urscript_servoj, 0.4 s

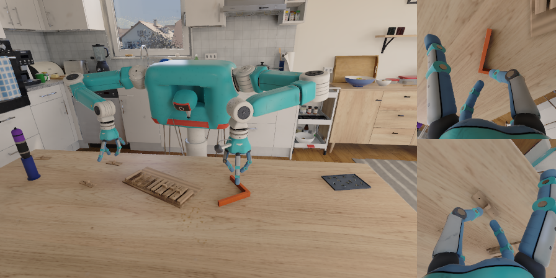R joints 48 80 -66 137 68 -75 -22, 306 -313 55, 5 0 -100, -5 100 0, 22, tips 0 -17 123, 96 0 109, 0 18 123, -90 0 114. L joints 71 73 -73 116 -91 80 -21, 414 300 124, 0 0 -100, 18 -98 0, 18, tips 0 15 123, 90 0 114, 0 -16 123, -96 0 109. Torso joints 406. Base. Camera 1090 404 535, -88 -27 -40, -28 96 -2
servoj([0.8405, 1.4003, -1.1597, 2.3982, 1.1937, -1.3136, -0.3853]) # right
rq_move(211) # right
set_thumb([0.000, -0.017, 0.123]) # right
set_index([0.096, 0.000, 0.109]) # right
set_middle([0.000, 0.018, 0.123]) # right
set_ring([-0.090, 0.000, 0.114]) # right
servoj([1.2422, 1.2736, -1.2667, 2.0283, -1.5965, 1.4012, -0.3732]) # left
rq_move(219) # left
set_thumb([0.000, 0.015, 0.123]) # left
set_index([0.090, 0.000, 0.114]) # left
set_middle([0.000, -0.016, 0.123]) # left
set_ring([-0.096, 0.000, 0.109]) # left
set_torso([0.406])
set_base([0.000, 0.000, 0.0000])

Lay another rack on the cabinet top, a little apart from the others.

servoj([0.8250, 1.3853, -1.1661, 2.3842, 1.1711, -1.3099, -0.3516]) # right
set_index([0.096, 0.000, 0.108]) # right
set_middle([0.000, 0.017, 0.123]) # right
set_ring([-0.094, 0.000, 0.111]) # right
set_thumb([0.000, 0.016, 0.123]) # left
set_index([0.094, 0.000, 0.110]) # left
set_base([0.000, 0.000, 0.0001])
